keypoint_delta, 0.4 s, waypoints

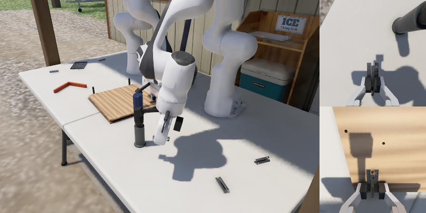R -22 549 1079, 2 100 2, -56 -1 83, 19. L 9 473 657, -20 98 4, 19 0 98, 5. Camera 587, 0 48 88, 100 0 0

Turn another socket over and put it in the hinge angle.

R470462515531500474480500535 L473408531503499501501499512
